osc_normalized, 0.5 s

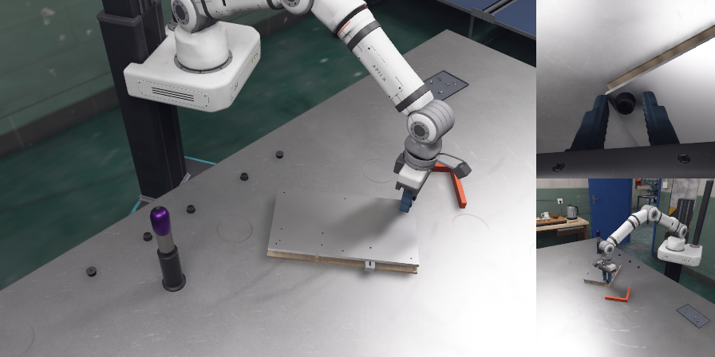R 685 -313 806, 1 0 -100, -24 -97 0, 32. Base. Camera 628 -1152 1651, -22 67 -71, 95 31 0

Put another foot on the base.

[-0.042, 0.018, 0.121, 0.005, 0.032, 0.014, 0.41, 0.000, 0.000, 0.000]
